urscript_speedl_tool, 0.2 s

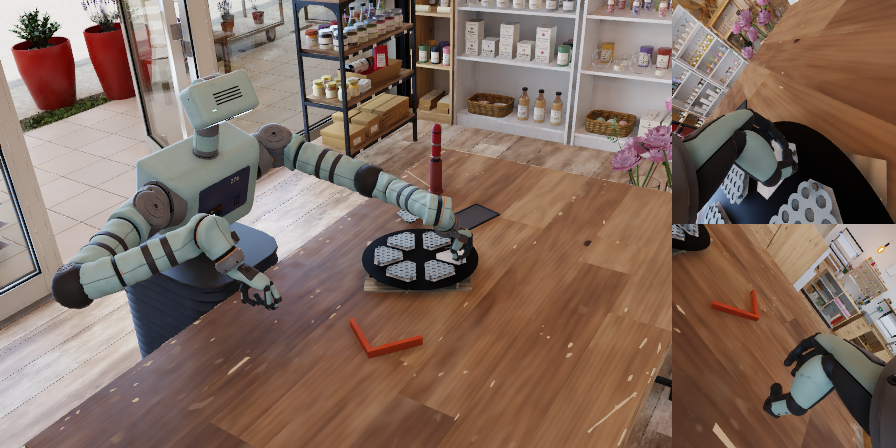R -220 860 1211, 0 100 0, 89 0 -45, 18, tips 14 18 91, 14 60 92, 5 36 62. L 262 969 1534, -2 100 -2, -67 -3 -74, 0, tips 15 -33 91, 16 -47 92, 5 -37 54. Base. Camera 1007, -3 48 88, 100 7 0

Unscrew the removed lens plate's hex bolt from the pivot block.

speedl(in_tool([0.000, 0.000, 0.000, 0.00, 0.00, 0.00]), a=5) # right
rq_move(198) # right
set_thumb([0.000, 0.000, 0.000]) # right
set_index([0.000, 0.000, 0.000]) # right
set_middle([0.000, 0.000, 0.000]) # right
speedl(in_tool([0.000, 0.000, 0.000, 0.00, 0.00, 0.00]), a=5) # left
rq_move(254) # left
set_thumb([-0.001, 0.029, 0.009]) # left
set_index([-0.001, -0.029, 0.007]) # left
set_middle([0.000, 0.000, 0.000]) # left
set_base([0.000, 0.000, 0.00])
